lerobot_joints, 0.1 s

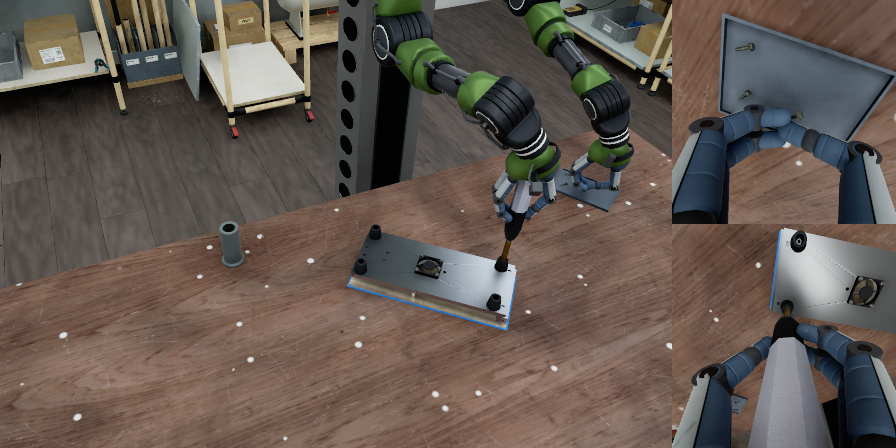R joints 12 16 86 36 -82 119, 602 -268 948, 2 1 -100, -64 -77 -2, 19, tips 0 -16 145, 12 20 146, -12 18 146. L joints -16 13 65 -23 -59 -125, 528 106 781, -18 -10 -98, 85 48 -20, 0, tips 0 4 128, 12 -3 130, -12 -4 130. Torso joints 743. Base. Camera 1071 -1044 1683, -59 44 -68, 59 81 2
{"right_j1.pos": 12.4, "right_j2.pos": 16.0, "right_j3.pos": 86.3, "right_j4.pos": 35.8, "right_j5.pos": -81.9, "right_j6.pos": 118.9, "right_grip.pos": 15, "right_thumb_x.pos": 0.0, "right_thumb_y.pos": -16.5, "right_thumb_z.pos": 144.5, "right_index_x.pos": 11.5, "right_index_y.pos": 20.4, "right_index_z.pos": 145.6, "right_middle_x.pos": -11.5, "right_middle_y.pos": 18.1, "right_middle_z.pos": 145.6, "left_j1.pos": -16.4, "left_j2.pos": 12.6, "left_j3.pos": 64.5, "left_j4.pos": -23.1, "left_j5.pos": -58.9, "left_j6.pos": -125.2, "left_grip.pos": 0, "left_thumb_x.pos": 0.0, "left_thumb_y.pos": 3.7, "left_thumb_z.pos": 127.6, "left_index_x.pos": 11.5, "left_index_y.pos": -3.1, "left_index_z.pos": 130.0, "left_middle_x.pos": -11.5, "left_middle_y.pos": -4.2, "left_middle_z.pos": 130.0, "t1.pos": 742.6, "forward.pos": 0.0, "left.pos": 0.0, "turn_left.pos": 0.0}

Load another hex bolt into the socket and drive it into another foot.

{"right_j1.pos": 12.5, "right_j2.pos": 15.9, "right_j3.pos": 85.7, "right_j4.pos": 36.0, "right_j5.pos": -81.4, "right_j6.pos": 118.4, "right_grip.pos": 3, "right_thumb_x.pos": 0.0, "right_thumb_y.pos": 10.5, "right_thumb_z.pos": 130.5, "right_index_x.pos": 11.5, "right_index_y.pos": -5.6, "right_index_z.pos": 133.8, "right_middle_x.pos": -11.5, "right_middle_y.pos": -4.8, "right_middle_z.pos": 135.7, "left_j1.pos": -16.4, "left_j2.pos": 12.7, "left_j3.pos": 64.4, "left_j4.pos": -23.1, "left_j5.pos": -58.9, "left_j6.pos": -125.2, "left_grip.pos": 0, "left_thumb_x.pos": 0.0, "left_thumb_y.pos": 2.6, "left_thumb_z.pos": 127.1, "left_index_x.pos": 11.5, "left_index_y.pos": -1.3, "left_index_z.pos": 128.9, "left_middle_x.pos": -11.5, "left_middle_y.pos": -2.3, "left_middle_z.pos": 128.8, "t1.pos": 742.3, "forward.pos": 0.0, "left.pos": 0.2, "turn_left.pos": 0.0}
